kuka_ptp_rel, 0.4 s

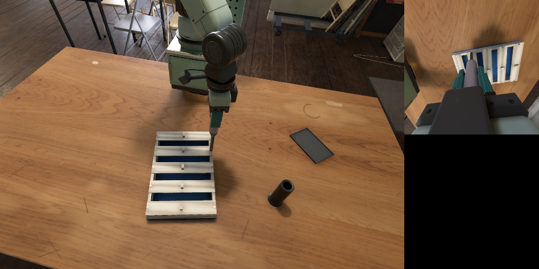R joints 19 38 52 122 -46 43 -41, 370 117 211, 0 0 -100, 97 25 0, 30. Camera 777 154 651, -61 -11 -79, -22 97 4

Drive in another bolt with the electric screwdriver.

GRIP(0.0)
